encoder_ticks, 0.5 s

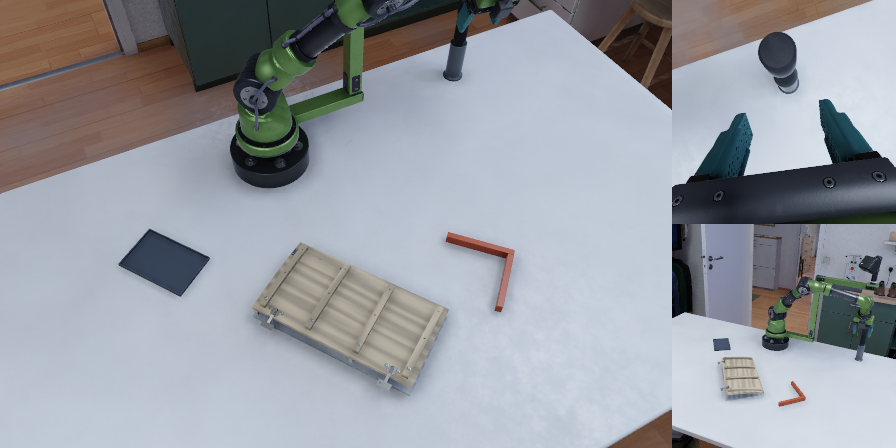R joints -50 41 49 73 -31 87 73, 6 500 202, -42 5 -91, 12 99 0, 70. Camera 854 -260 967, -53 26 -81, 45 90 0
1477,2517,2604,2880,1699,3043,2877,70

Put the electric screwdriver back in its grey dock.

1543,2497,2576,2856,1662,3127,2764,70
